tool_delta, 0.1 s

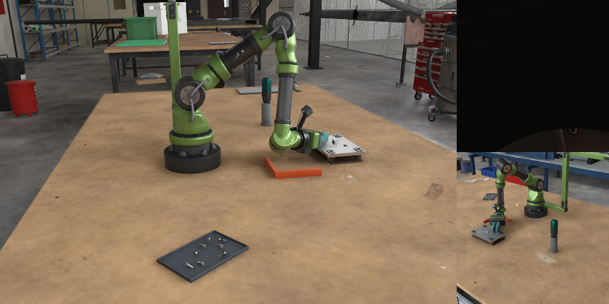R 290 390 1310, 69 17 71, -72 0 70, 12. Camera 1199, -1 32 95, 100 2 0

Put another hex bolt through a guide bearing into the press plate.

hold
